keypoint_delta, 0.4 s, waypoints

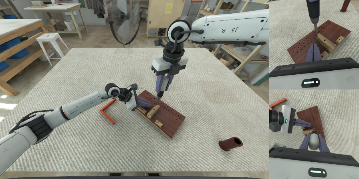R 135 350 321, 0 100 0, 94 0 35, 34. L 87 506 330, 74 66 13, 17 0 -99, 3. Base. Head 0 48. Camera 555, 0 74 67, 100 0 0

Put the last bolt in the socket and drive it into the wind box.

R501505500531499512467499488 L500503500499502496497502505
